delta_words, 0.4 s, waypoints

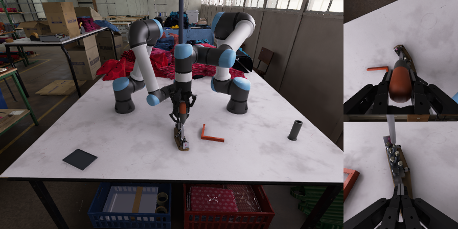R 36 635 919, -3 73 -69, -100 0 4, 0. L 50 447 790, 1 100 -2, -94 2 35, 35. Camera 686, -1 52 85, 100 1 0

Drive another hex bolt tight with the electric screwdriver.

R down 6 tipaway 1 L up 3 close 9
